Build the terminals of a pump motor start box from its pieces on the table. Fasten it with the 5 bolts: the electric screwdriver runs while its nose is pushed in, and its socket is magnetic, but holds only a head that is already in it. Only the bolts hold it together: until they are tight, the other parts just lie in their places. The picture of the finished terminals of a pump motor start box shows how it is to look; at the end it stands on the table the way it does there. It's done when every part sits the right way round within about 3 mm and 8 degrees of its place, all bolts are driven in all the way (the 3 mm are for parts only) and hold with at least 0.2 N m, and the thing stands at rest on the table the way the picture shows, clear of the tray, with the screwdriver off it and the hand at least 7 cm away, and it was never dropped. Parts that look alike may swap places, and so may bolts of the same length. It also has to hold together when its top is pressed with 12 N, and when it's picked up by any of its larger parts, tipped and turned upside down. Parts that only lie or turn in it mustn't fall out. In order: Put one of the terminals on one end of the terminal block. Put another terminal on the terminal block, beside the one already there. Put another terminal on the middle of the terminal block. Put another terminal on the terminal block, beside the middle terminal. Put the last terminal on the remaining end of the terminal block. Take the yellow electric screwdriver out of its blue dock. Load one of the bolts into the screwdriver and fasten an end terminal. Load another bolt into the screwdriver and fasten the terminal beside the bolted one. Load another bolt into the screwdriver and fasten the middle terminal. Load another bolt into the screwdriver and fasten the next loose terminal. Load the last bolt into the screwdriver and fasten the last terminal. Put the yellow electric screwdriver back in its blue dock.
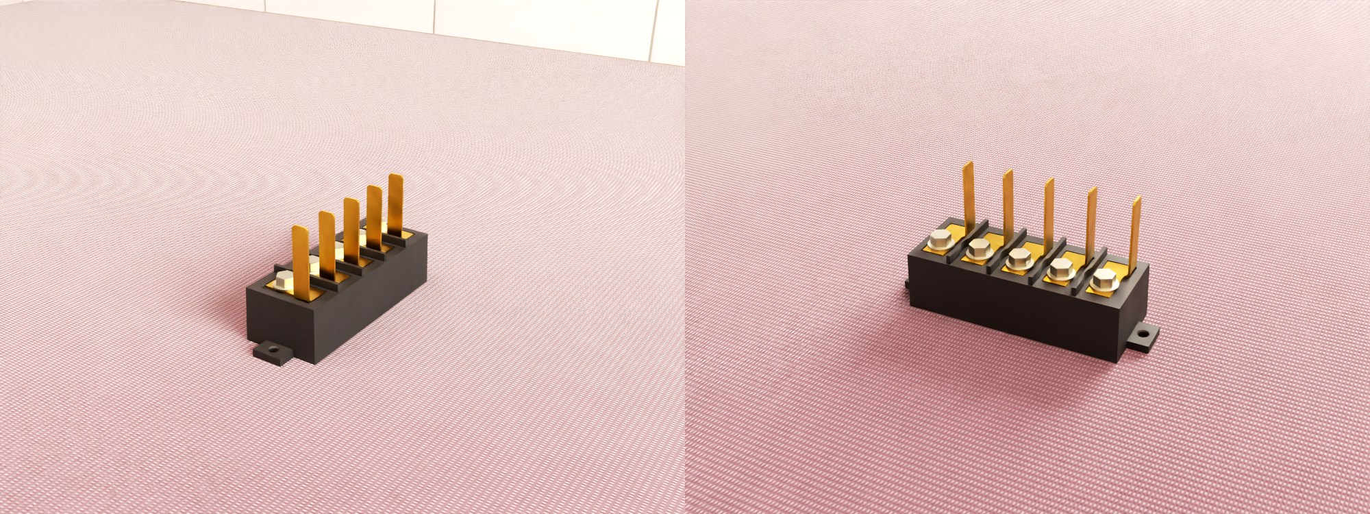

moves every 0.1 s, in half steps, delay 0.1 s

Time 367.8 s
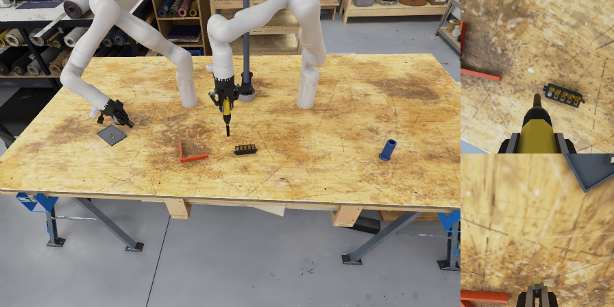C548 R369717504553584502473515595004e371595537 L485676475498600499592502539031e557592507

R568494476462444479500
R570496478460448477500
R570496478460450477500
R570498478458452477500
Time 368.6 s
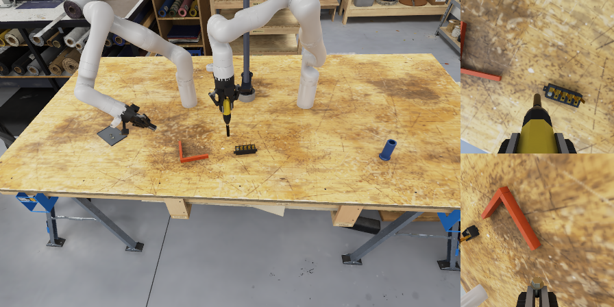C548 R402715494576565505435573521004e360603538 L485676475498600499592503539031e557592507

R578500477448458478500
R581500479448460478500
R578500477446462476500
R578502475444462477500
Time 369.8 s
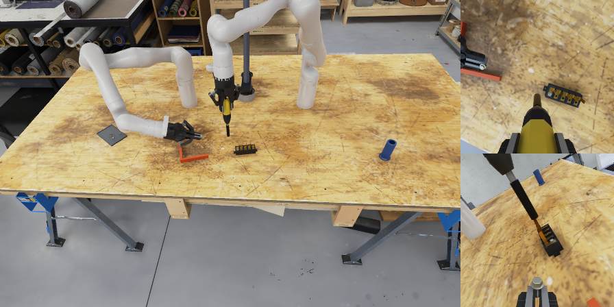C548 R456720480594533509497536407004e343649522 L485676475498600499592503539031e557592507

R595520478448484482500
R585520487463490487500
R570518494479496492500
R554518502492498497500
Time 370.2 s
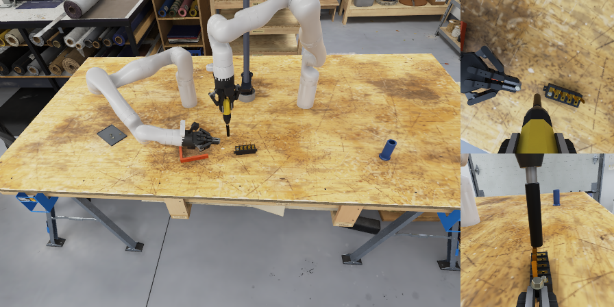C548 R475724476597524510509503400004e346667513 L485676475498600499592503539031e557592507

R536512503
R522508504
R510504501
R504502502500500500500
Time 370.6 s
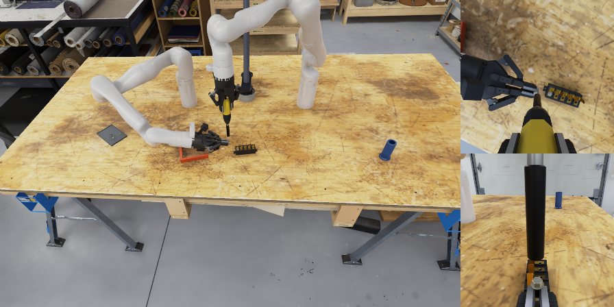C548 R481726476597524510510501400004e348670510 L485676475498600499592502539031e557592507

hold
hold
hold
hold
hold
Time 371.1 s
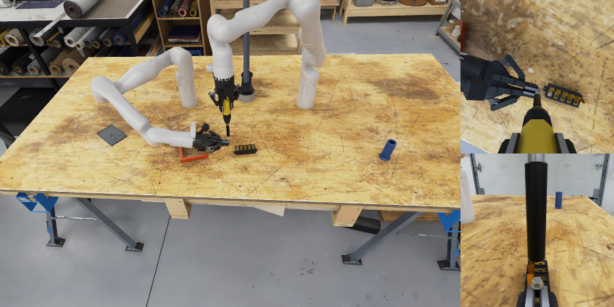C548 R482726476597524510510501400004e348670510 L485676475498600499592502539031e557592507

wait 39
L500502500
L500510500500502500500
L502518500
L502524498
L502520498
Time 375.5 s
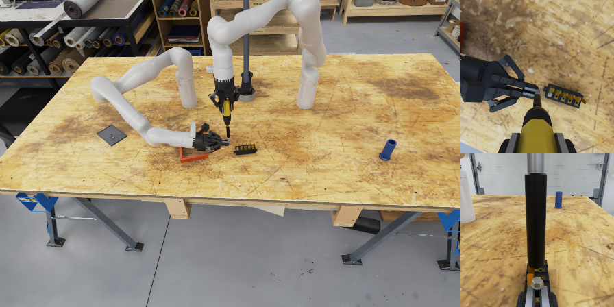C548 R482726476597524510510501400004e348670510 L485679475498600499592502538031e557593506

L502514500
L502506500
L500504500
L500502500498498500500
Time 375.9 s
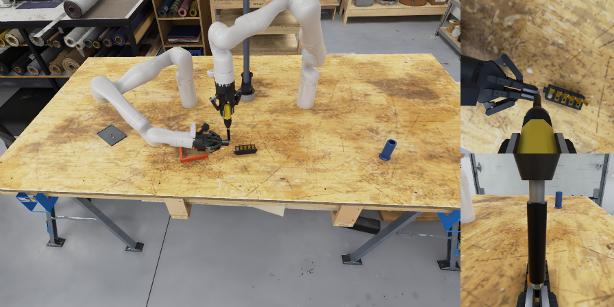C548 R482726476597524510510501400004e348670510 L486682475498600499592502538031e557593505

L500502500500492500500
R500498500 L500502500500492500500
hold
L500498500498508500500
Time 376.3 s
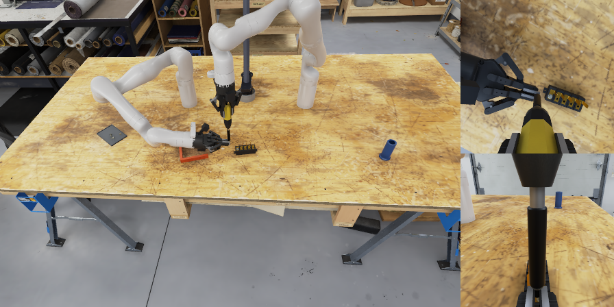C548 R482726476597524510510501400004e348670510 L486683475498600499591502542031e557593506

L500498500498520500500
L500496500500522500500
L500498500500516500500
L500498500500510500500
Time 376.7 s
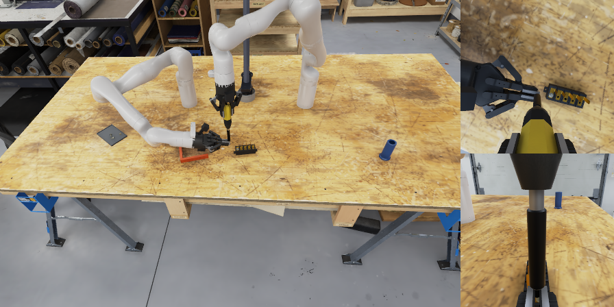C548 R482726476597524510510501400004e348670510 L485683475498600499595502531031e557593505

hold
hold
hold
hold
Le495496510
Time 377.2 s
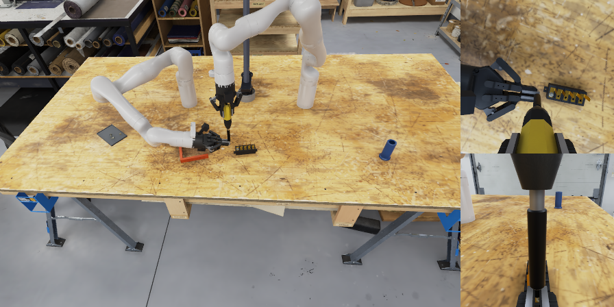C548 R482726476597524510510501400004e348670510 L485683475498600499596503528031e557593505

hold
hold
hold
hold
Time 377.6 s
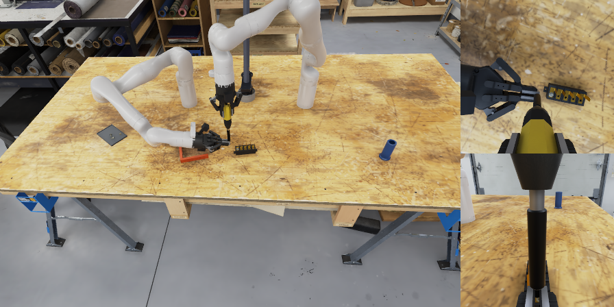C548 R482726476597524510510501400004e348670510 L485683475498600499596503528031e557593506

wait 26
R500502500500500500514
R500502500500500500508
hold
hold
hold
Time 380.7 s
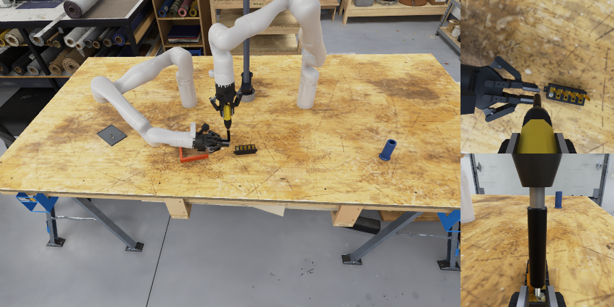C548 R482726476597524510510501400014e348670510 L485683475498600499596503528031e557593506

L504498500
R500498500500500500540 L510496499
R500500500 L522498500
R502504500500500502500 L534498501
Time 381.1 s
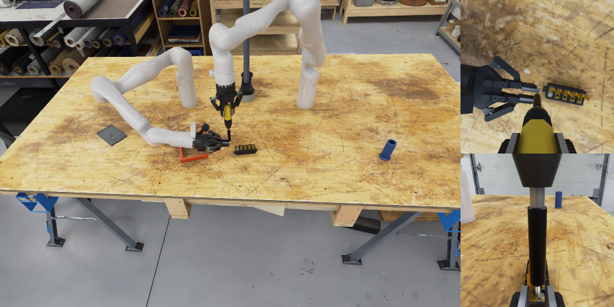C548 R482726476597524510510501400014e348670510 L487683475498600499596503528031e559592506

R506516500499500510500 L544502500
R510526501497500518500 L548504500
R518534504496500526500 L544514500
R525540506496500528500 L530518500
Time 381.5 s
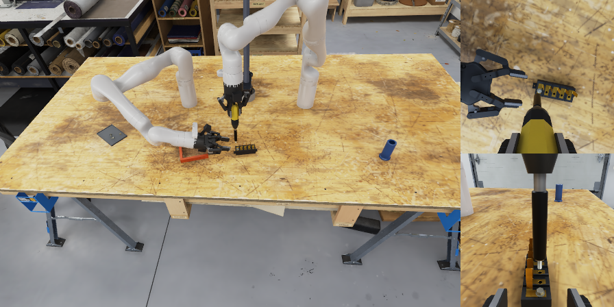C548 R483730476594532509509501400054e353663506 L496684475498600499596503528031e566588508

R530538504498500524500 L516522501
R530532502499502516500 L506522500
R532522501 L502520500
R528518502498500502500 L500512500
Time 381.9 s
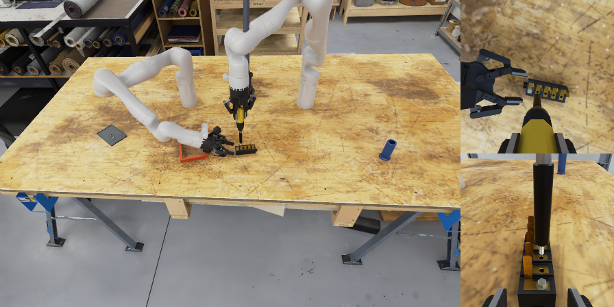C548 R490738477588546509509501400054e361657500 L499689475498600499596503528031e567588507

R524512502 L500506500
R516506501
R508502499
hold
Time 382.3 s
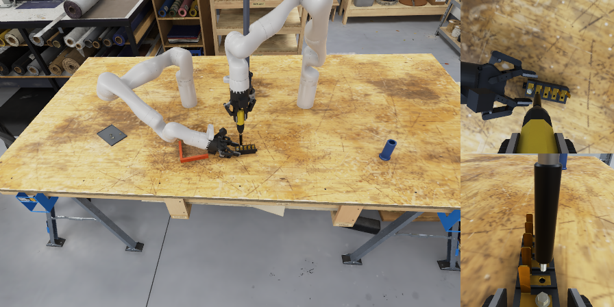C548 R494739477588546509509500400054e363659497 L499690475498600499596502528031e567589507

hold
R500500500500500500460
R500500500500500500460
R500500500500500500460
hold
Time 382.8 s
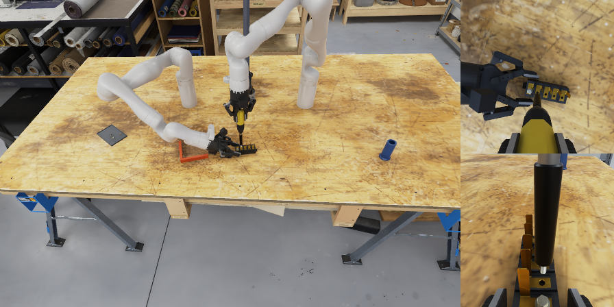C548 R494740477588546508509500400046e364659497 L499690475498600499596503528031e567589507

R500500500500500500463
hold
hold
hold
R500500500500500502500
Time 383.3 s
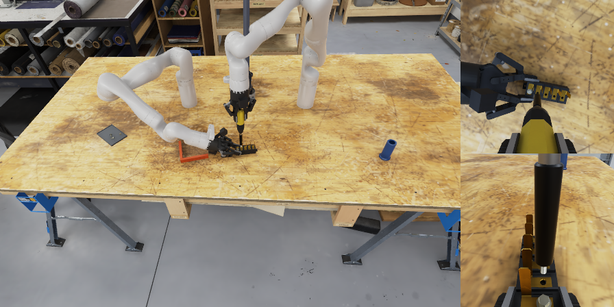C548 R494740477588546509509500400036e364659497 L499690475498600499596503528031e567589507

R500502500
R500504500
R500504500500500502500
R500504500500500504500
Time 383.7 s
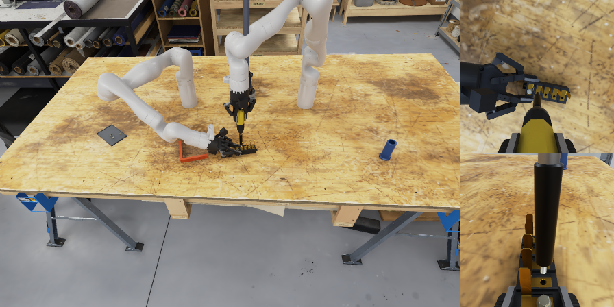C548 R494739477588546509510500400036e364659497 L499690475498600499596503528031e567589507

hold
hold
hold
hold
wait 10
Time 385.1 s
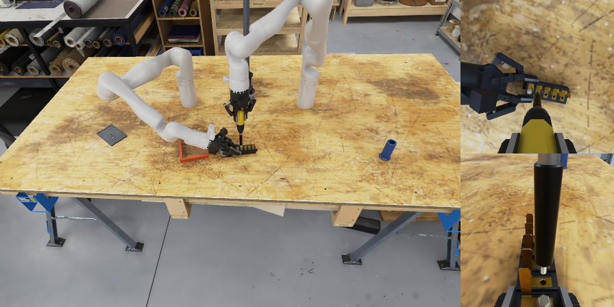C548 R494739477588547509510500400036e364659497 L499690475498600499596503528031e567589507

hold
hold
hold
hold
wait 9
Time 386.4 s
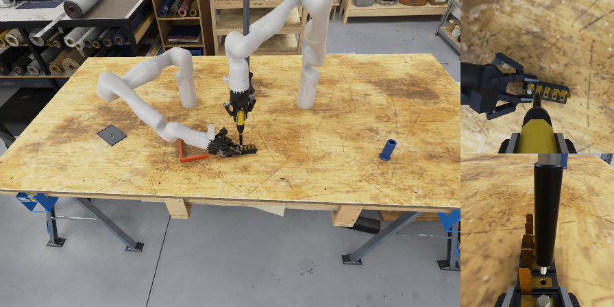C548 R494739477588547509510500400036e364658497 L499690475498600499596503528031e567589507

hold
hold
hold
hold
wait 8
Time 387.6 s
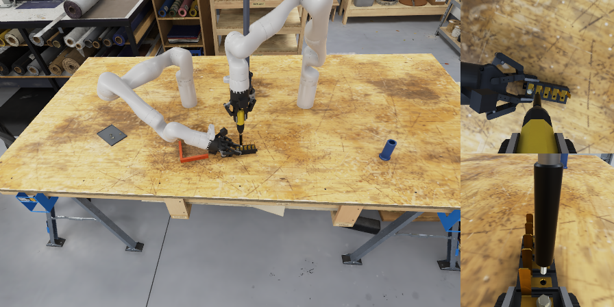C548 R494739477588547509510500400036e364658497 L499690475498600499596503528031e567589507

hold
hold
hold
hold
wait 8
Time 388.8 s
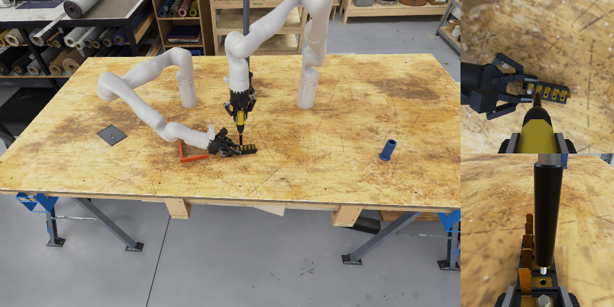C548 R494739477588547509510500400036e364658497 L499690475498600499596503528031e567589507

hold
hold
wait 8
L500502500
L500508500
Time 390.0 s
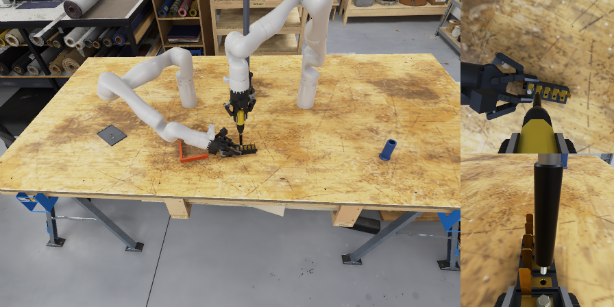C548 R494739477588547509510500400036e364658497 L499691475498600499596503528031e567589507

L502514500
L502516500
L502512500
L502510500
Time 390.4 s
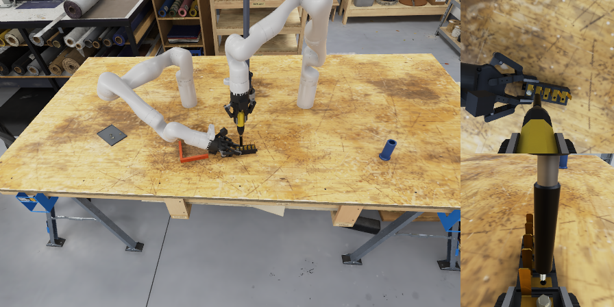C548 R494739477588547509510500400036e364658497 L499694475498600499596502528031e567589506

L500506500
L500504500
L500502500
L500502500
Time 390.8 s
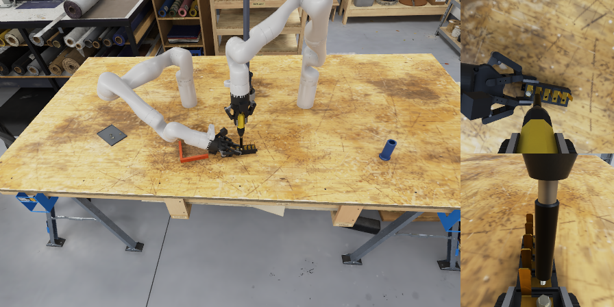C548 R494739477588547509510500400036e364658497 L499695475498600499596503528031e567590506

hold
hold
hold
hold
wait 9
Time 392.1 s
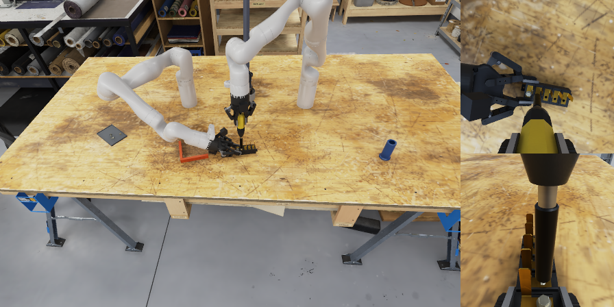C548 R494739477588547509510500400036e364658497 L499696475498600499596503528031e566590505

hold
hold
hold
hold
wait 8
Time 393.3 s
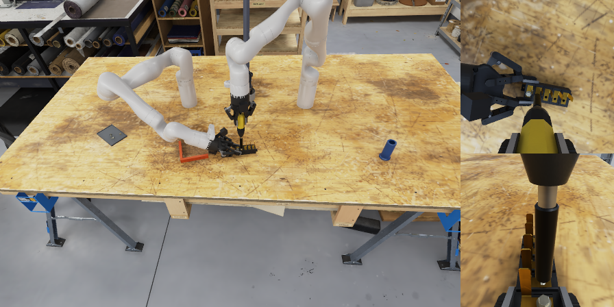C548 R494739477588547509510500400036e364658497 L499696475498600499596503528031e566590505

hold
hold
hold
hold
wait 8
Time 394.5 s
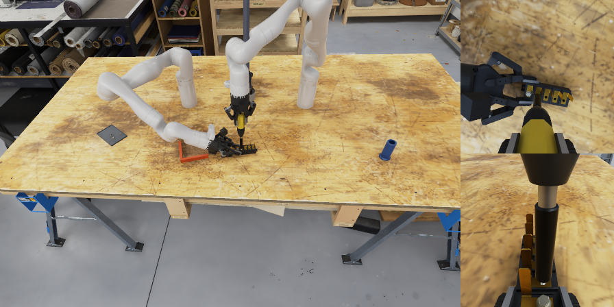C548 R494739477588547509510500400036e364658497 L499696475498600499596503528031e566590505

hold
hold
hold
hold
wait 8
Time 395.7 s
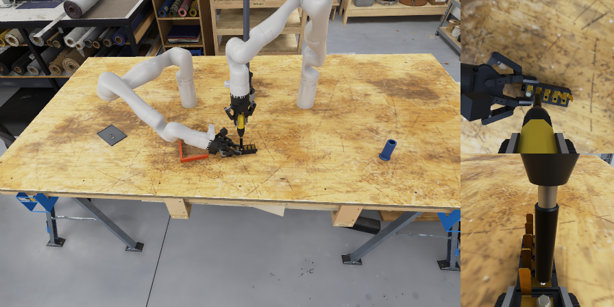C548 R494739477588547509510500400036e364658497 L499696475498600499596503528031e566590505

hold
L500500500
hold
L502504500
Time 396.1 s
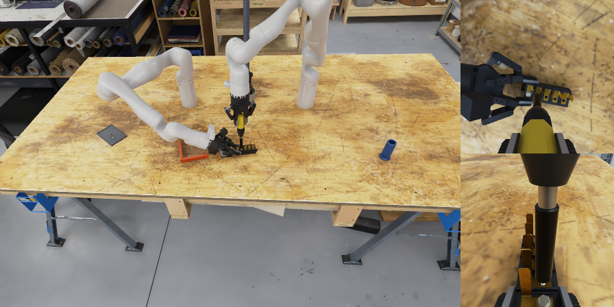C548 R494739477588547509510500400036e364658497 L499696475498600499596503528031e566590505

L500504500
L500506500
L500506500
L502510502
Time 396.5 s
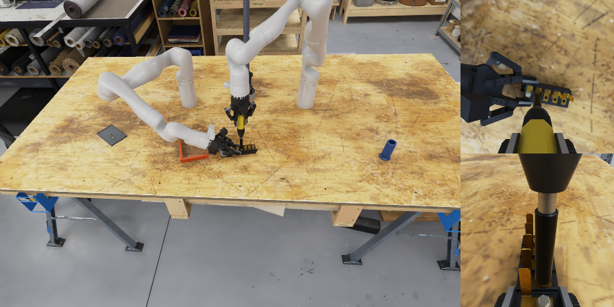C548 R494739477588547509510500400036e364658497 L499696475498600499596502528031e566590505

L502512502
L502512502
hold
L502512500
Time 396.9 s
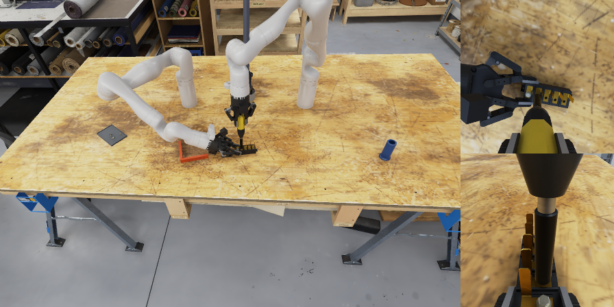C548 R494739477588547509510501400036e364658497 L499697475498600499596503528031e566590505

hold
hold
L502512502
hold
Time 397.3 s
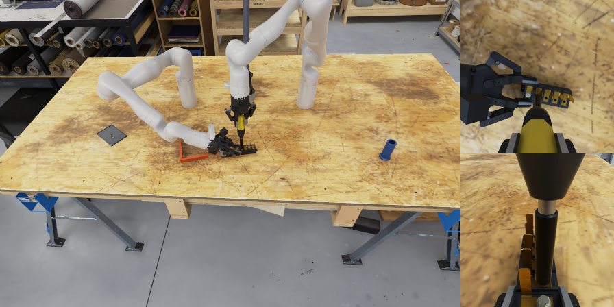C548 R494739477588547509510500400036e364658497 L499697475498600499596503528031e566590505

hold
hold
hold
L502512502
